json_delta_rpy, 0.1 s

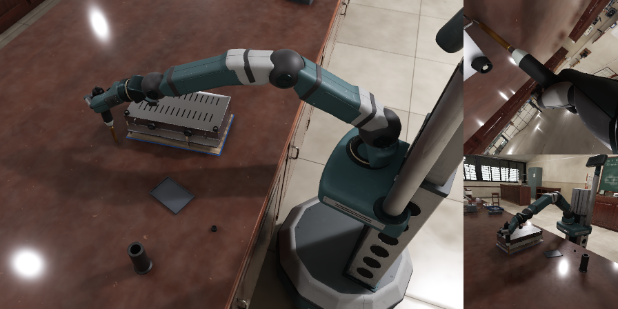R 841 349 177, 96 -20 -20, 16 97 -17, 0, tips 36 65 101, 20 36 71, 6 35 70. Base. Camera 13 847 944, 34 -53 -78, -84 -53 -1

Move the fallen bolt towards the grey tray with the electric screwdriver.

{}
